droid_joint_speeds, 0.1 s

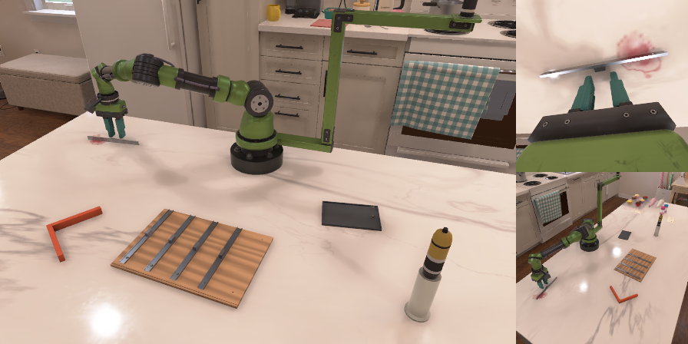R joints 57 69 -64 73 36 87 27, 9 -532 21, 0 0 -100, 11 -99 0, 31. Camera 988 351 632, -79 -28 -54, -33 95 -1

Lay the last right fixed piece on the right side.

[-0.08, 0.00, 0.00, 0.01, 0.01, -0.01, 0.08, 0.67]
